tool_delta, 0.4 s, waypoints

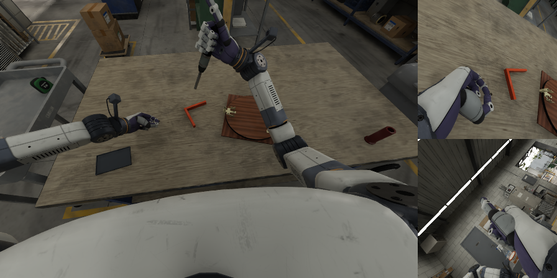R -29 174 411, -68 -38 -63, -53 -33 78, 0, tips 67 94 80, 22 35 63, 5 32 58, -11 29 54, -27 35 66. L -217 501 368, 83 54 14, 40 -41 -82, 0, tips 18 -40 106, 19 -52 108, 6 -44 66, -10 -42 59, -21 -41 53. Base. Camera 602, 0 87 50, 100 0 0

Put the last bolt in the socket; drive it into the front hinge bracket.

R501500500500500500500t497502500i500501498m499504498r500503496l499501497 L564501566457521532500t500498499i500502499m500500500r500500500l500500500 B500500500
